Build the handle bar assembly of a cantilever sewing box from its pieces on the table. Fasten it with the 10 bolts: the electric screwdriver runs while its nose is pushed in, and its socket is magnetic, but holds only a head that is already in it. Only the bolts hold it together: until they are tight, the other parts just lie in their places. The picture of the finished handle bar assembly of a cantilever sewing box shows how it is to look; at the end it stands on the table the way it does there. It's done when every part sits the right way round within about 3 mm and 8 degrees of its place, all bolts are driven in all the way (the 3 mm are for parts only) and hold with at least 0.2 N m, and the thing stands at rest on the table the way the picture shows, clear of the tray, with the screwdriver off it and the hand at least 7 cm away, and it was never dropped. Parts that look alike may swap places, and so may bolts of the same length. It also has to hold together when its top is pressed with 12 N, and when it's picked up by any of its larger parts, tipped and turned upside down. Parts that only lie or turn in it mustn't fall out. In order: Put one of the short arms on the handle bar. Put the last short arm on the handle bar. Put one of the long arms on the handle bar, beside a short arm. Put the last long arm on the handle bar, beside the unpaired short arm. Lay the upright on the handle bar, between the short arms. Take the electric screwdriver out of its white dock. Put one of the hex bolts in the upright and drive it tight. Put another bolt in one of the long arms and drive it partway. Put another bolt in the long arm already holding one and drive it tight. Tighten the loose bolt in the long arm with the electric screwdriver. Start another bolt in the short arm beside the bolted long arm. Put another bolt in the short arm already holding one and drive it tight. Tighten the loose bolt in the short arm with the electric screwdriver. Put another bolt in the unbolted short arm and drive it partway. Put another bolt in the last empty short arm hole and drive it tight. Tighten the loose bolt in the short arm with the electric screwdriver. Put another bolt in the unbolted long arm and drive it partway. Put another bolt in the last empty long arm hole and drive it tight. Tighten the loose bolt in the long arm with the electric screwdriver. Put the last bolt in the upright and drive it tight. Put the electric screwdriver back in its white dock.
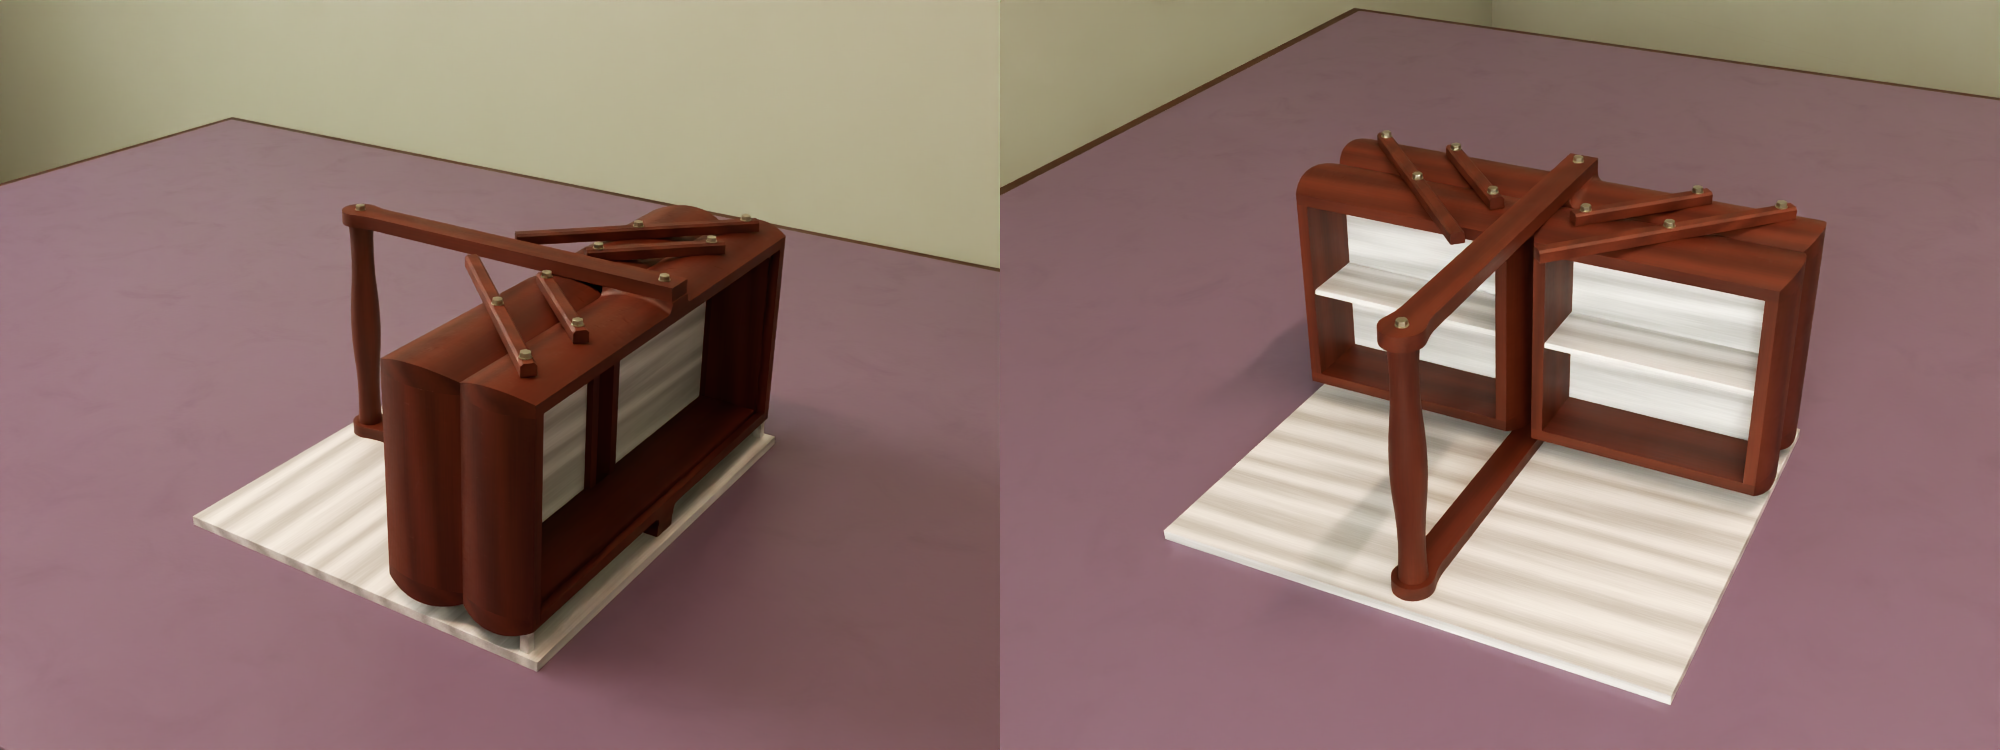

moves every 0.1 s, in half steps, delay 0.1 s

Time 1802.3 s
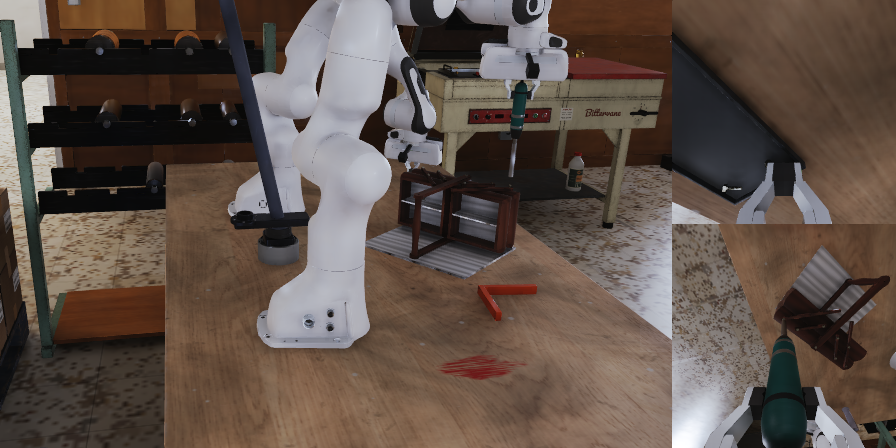C520 R613570670500600500400500504030e530509583 L571665835500600499411500546000e514532778

L505484497
L502476500
L500474502
L500480500
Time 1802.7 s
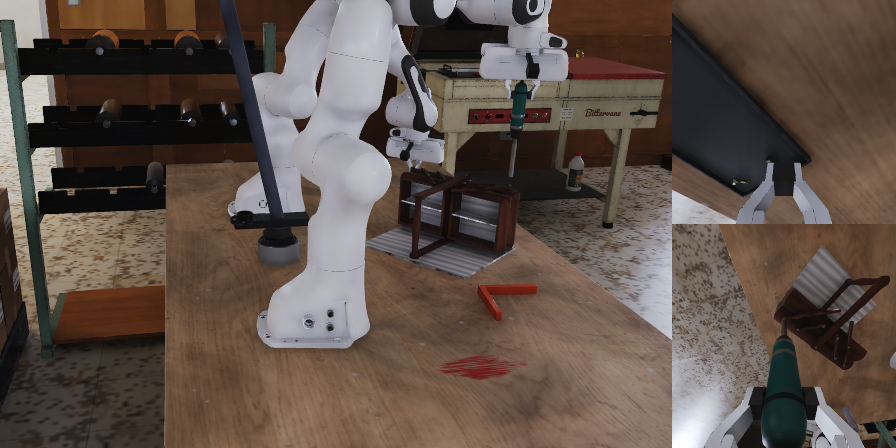C520 R613570670500600500400500504030e530509583 L572663834500600499411500546000e513531777

L500486500
hold
hold
hold
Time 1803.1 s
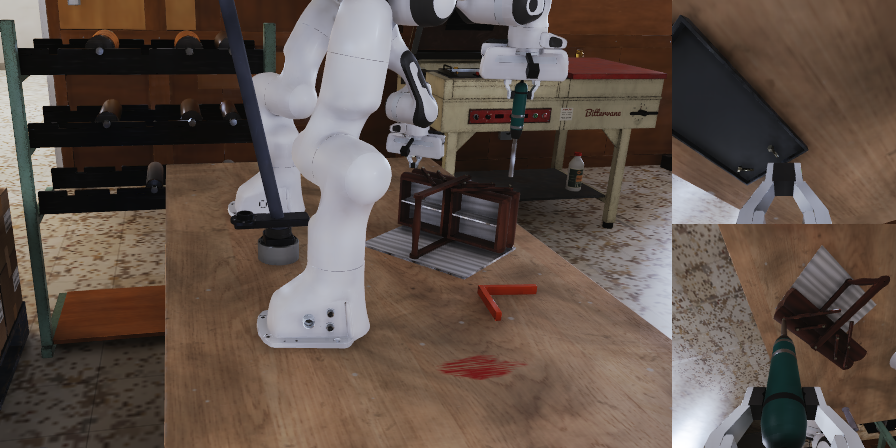C520 R613570670500600500400500504030e530509583 L572660834500600499411500546000e512529776

Le511502488
hold
hold
L500500502
hold
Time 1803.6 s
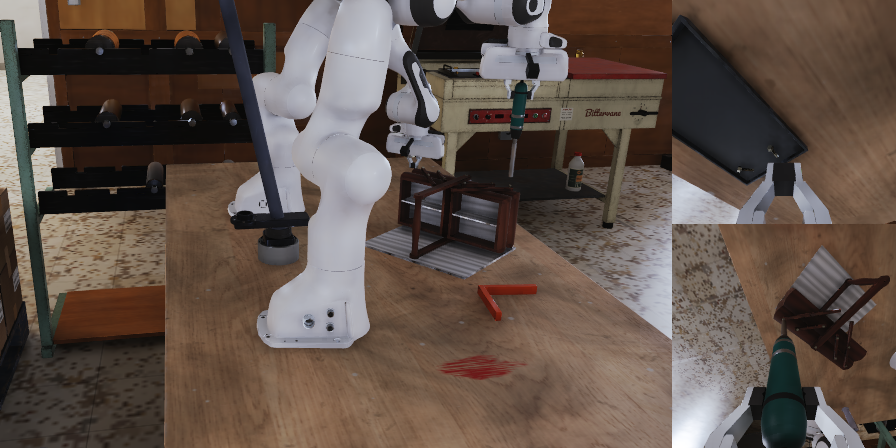C520 R613570670500600500400500504030e530509583 L572660834500600499411500546000e513529774

hold
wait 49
L500500500500498500500
L502498499500490500500
L504494499500482500514
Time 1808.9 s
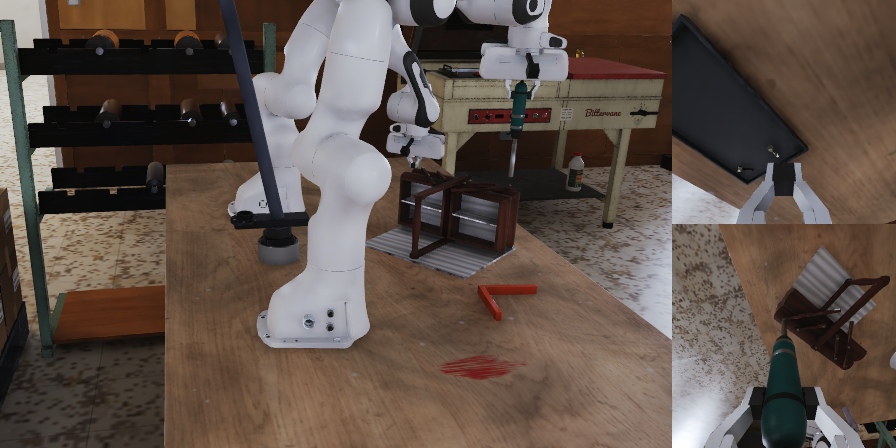C520 R613570670500600500400500504030e530509583 L572660834500600499411500546000e514529774

L509486498502466500500
L513484497501452502500
L516492494500448502500
L511506497500454500500
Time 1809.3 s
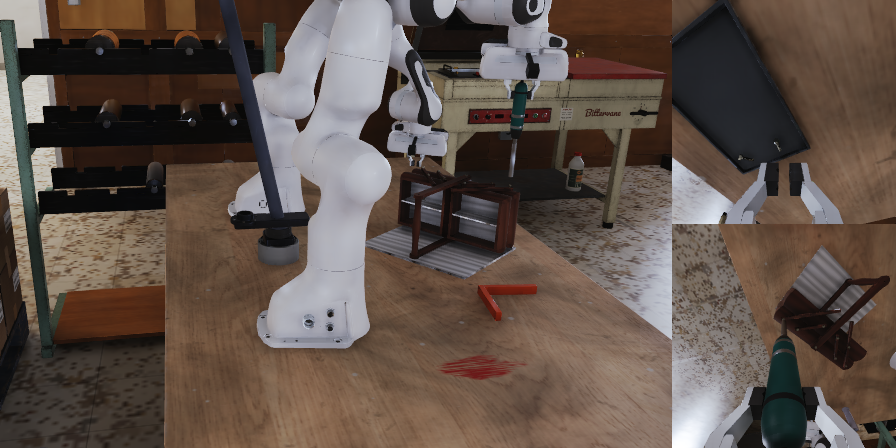C520 R613570670500600500400500504030e530509583 L574658834500600500403500523014e515529771

L507516498500472500500
L502520499
L500514500
hold
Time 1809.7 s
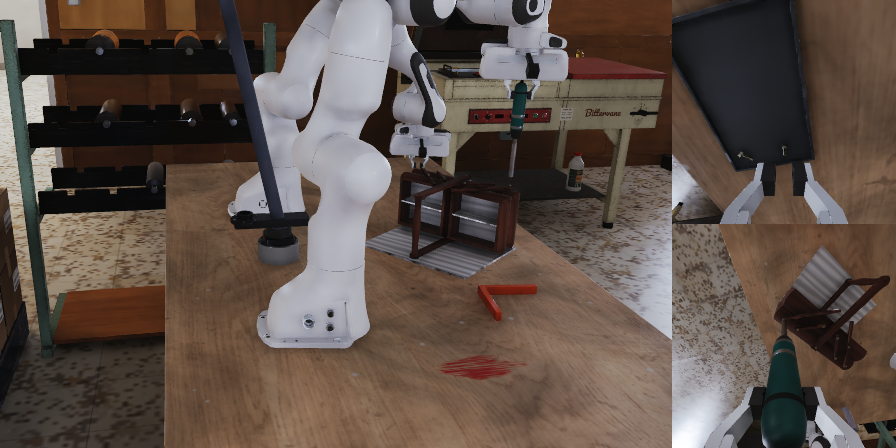C520 R613570670500600500400500504030e530509583 L575660833499600500400499500014e518531770

hold
L500500500
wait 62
L500504500500502498500
L498512501500506498500
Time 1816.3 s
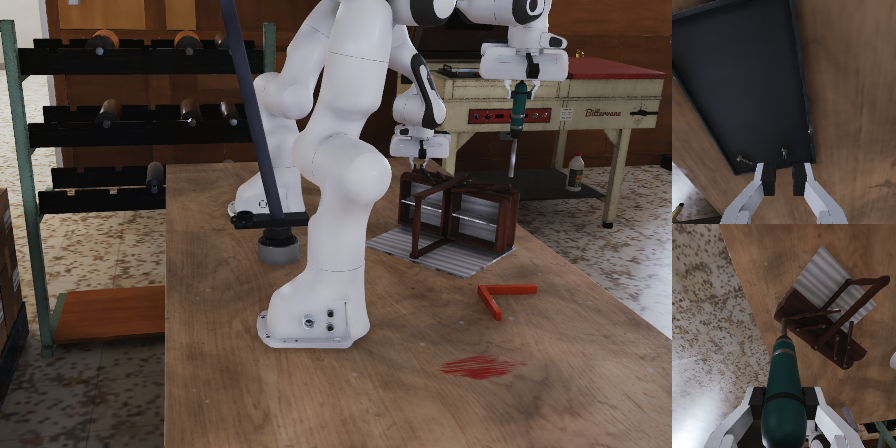C520 R613570670500600500400500504030e530509583 L576661833499600500400499501014e518531771

L498516501
L500512500
L502508500
L500508500500502500500
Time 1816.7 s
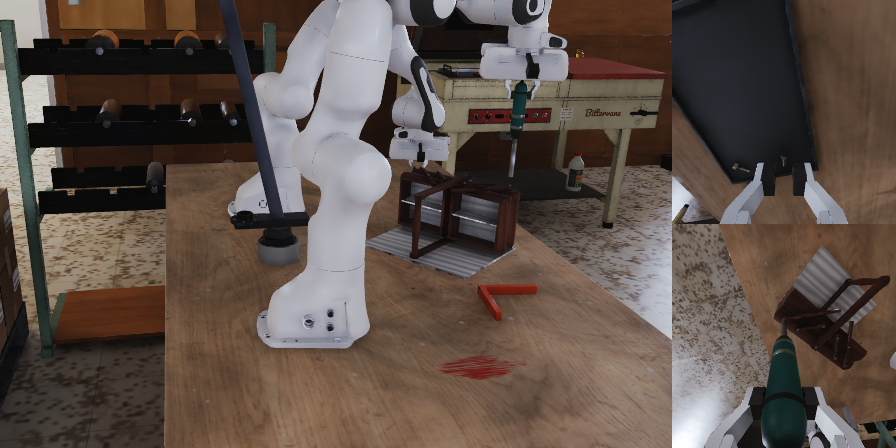C520 R613570670500600500400500504030e530509583 L575663833500600500400500504014e519533772

L498508500
L500506500
L500506500
L500504500
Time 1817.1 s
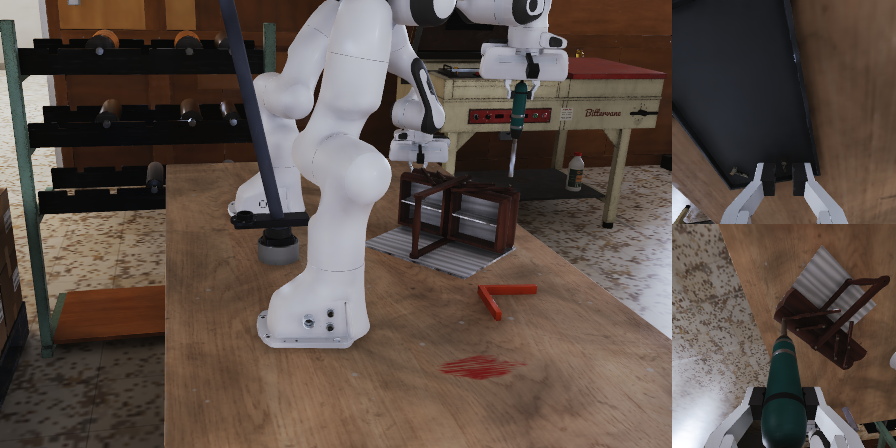C520 R613570670500600500400500504030e530509583 L575665833500600500400500505014e519533772

L500504502
L500504500
L500504500
L500502500
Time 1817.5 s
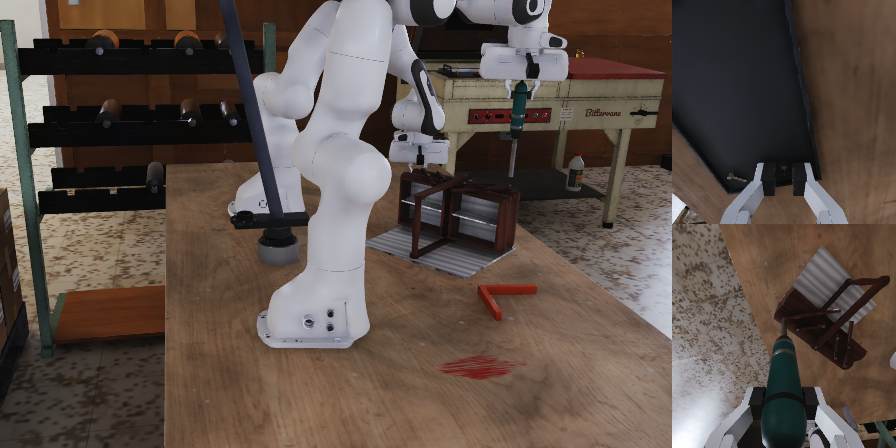C520 R613570670500600500400500504030e530509583 L575666833500600500400500505014e520534773

L500502500
L500502500
hold
hold
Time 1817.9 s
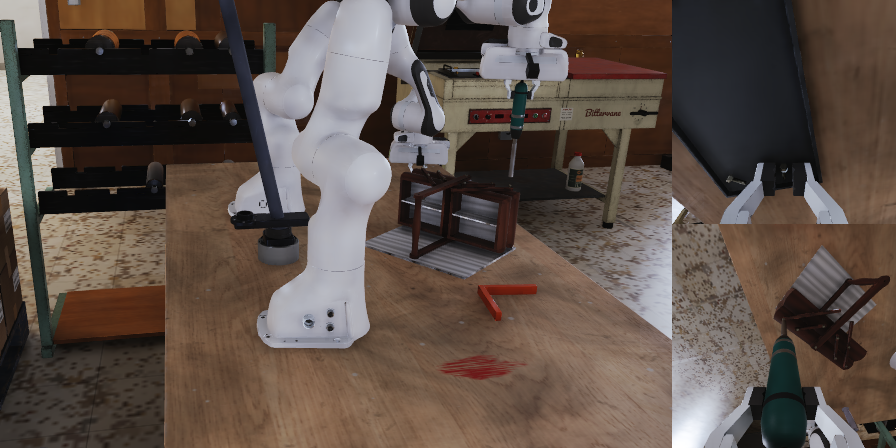C520 R613570670500600500400500504030e530509583 L575666833500600500400500505014e520534773

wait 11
L500500500500500500486
hold
hold
hold
hold
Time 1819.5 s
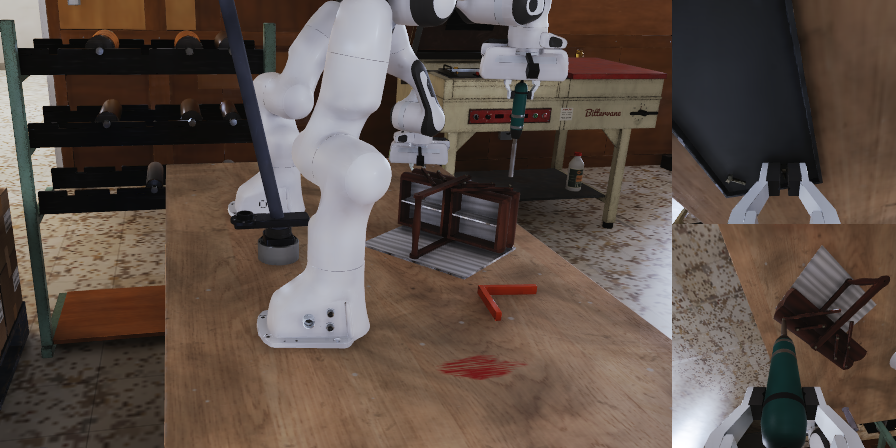C520 R613570670500600500400500504030e530509583 L575666833500600500400500505006e520534773

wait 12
L500498498
L501498494
L502498490
L502500490
L501500494
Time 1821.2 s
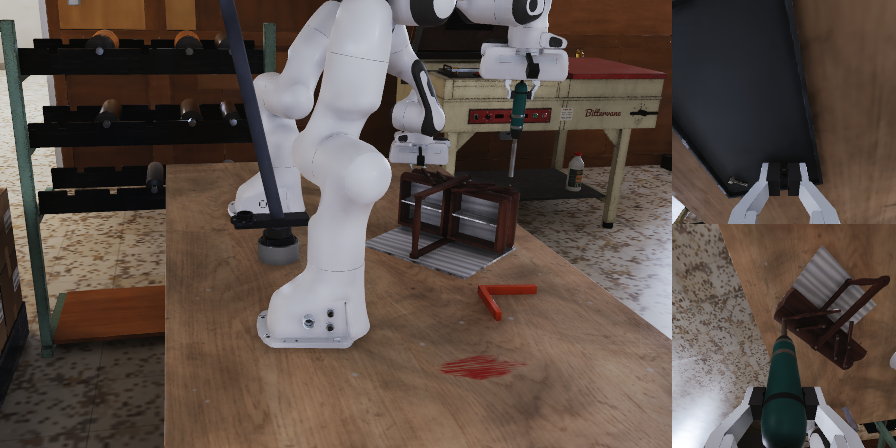C520 R613570670500600500400500504030e530509583 L576666832500600500400500505006e520534772

L500500498500500500514
L500500500500500500506
hold
hold
